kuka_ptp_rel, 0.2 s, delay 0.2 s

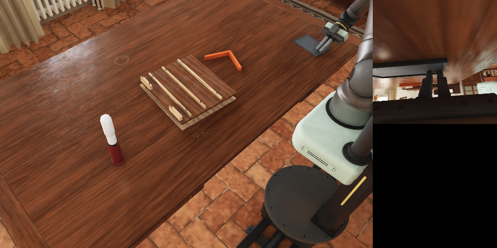R joints 65 66 4 73 25 88 25, 358 -379 18, 11 80 -59, -99 14 0, 8. Torso joints 489. Base. Camera -113 934 963, 47 -43 -77, -68 -73 0

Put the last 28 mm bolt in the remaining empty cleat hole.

PTP_REL {A1 0.01, A2 -0.24, A3 0.00, A4 0.13, A5 0.01, A6 0.10, A7 0.04}
GRIP(0.4)
